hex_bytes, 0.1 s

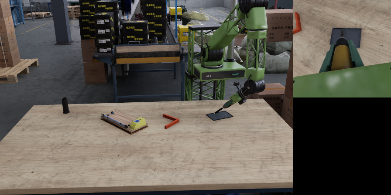R 484 742 1721, -44 70 56, 78 0 62, 34. Base. Camera 845, -1 37 93, 100 3 0

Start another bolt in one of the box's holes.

80480081D800800800C54800800800
